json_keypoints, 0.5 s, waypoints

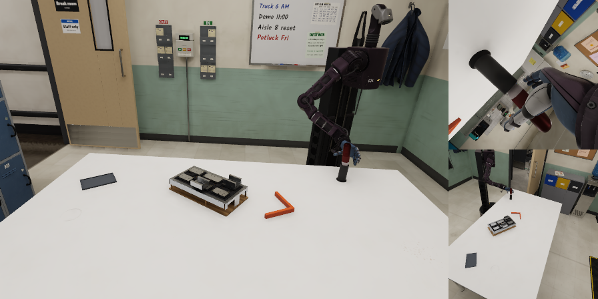R 363 -404 114, 42 -90 -12, 89 43 -16, 81, tips 13 -11 103, 18 89 104, 3 90 105, -10 90 102, -24 88 86. Base. Camera 1172 -1446 671, -82 40 -41, 43 90 2
{"arm": {"points": [313.0, -295.7, 128.1, 318.1, -425.5, 121.7, 407.5, -382.2, 105.6], "thumb": [12.8, -10.9, 103.1], "index": [17.8, 89.1, 104.1], "middle": [3.4, 89.8, 105.2], "ring": [-10.3, 89.8, 102.5], "little": [-23.5, 87.9, 85.7]}, "base": [0.0, 0.0, 0.000]}

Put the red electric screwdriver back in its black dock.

{"arm": {"points": [288.9, -245.9, 152.6, 294.1, -375.8, 146.4, 383.5, -332.5, 130.3], "thumb": [13.0, -10.1, 103.3], "index": [17.7, 88.5, 104.2], "middle": [3.5, 89.2, 105.0], "ring": [-10.4, 89.1, 102.5], "little": [-23.4, 87.7, 85.8]}, "base": [0.0, 0.1, 0.000]}
